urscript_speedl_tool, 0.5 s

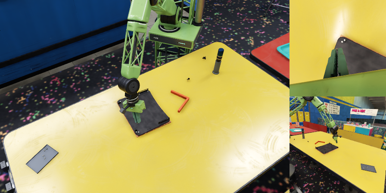R -69 1123 837, 17 93 -32, -87 29 40, 5. Base. Camera 1971, -2 73 68, 100 3 0

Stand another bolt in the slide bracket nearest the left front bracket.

speedl(in_tool([-0.079, -0.050, 0.021, -0.10, -0.13, -0.68]), a=5)
rq_move(254)
set_base([0.000, 0.000, 0.000])
